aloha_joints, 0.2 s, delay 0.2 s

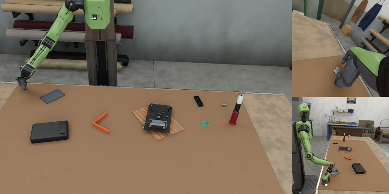R joints 15 35 61 -100 125, 369 -549 779, 3 -7 -100, -77 -64 2, 18, tips 17 24 107, 17 70 108, 7 43 74, -10 41 65. Torso joints 755. Base. Camera 2048 157 1953, -79 9 -60, 8 100 4
[0.266, 0.608, 1.070, -1.745, 2.182, 0.19, 0.017, 0.024, 0.107, 0.017, 0.070, 0.108, 0.007, 0.043, 0.074, -0.010, 0.041, 0.065, 0.755, 0.000, 0.000, 0.000]

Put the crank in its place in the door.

[0.276, 0.595, 1.018, -1.685, 2.193, 0.19, 0.017, 0.024, 0.108, 0.017, 0.070, 0.108, 0.007, 0.043, 0.074, -0.010, 0.041, 0.065, 0.755, 0.000, 0.000, -0.001]
